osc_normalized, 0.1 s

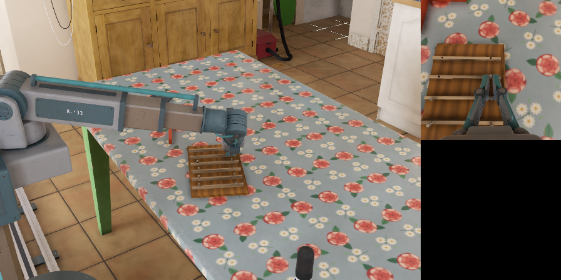R 673 -172 38, 28 55 -79, 91 -41 3, 6. Base. Camera -124 -1386 914, 44 75 -50, 86 -52 -2

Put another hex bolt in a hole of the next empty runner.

[0.000, 0.000, -0.007, 0.000, 0.000, 0.000, 0.89, 0.000, 0.000, 0.000]
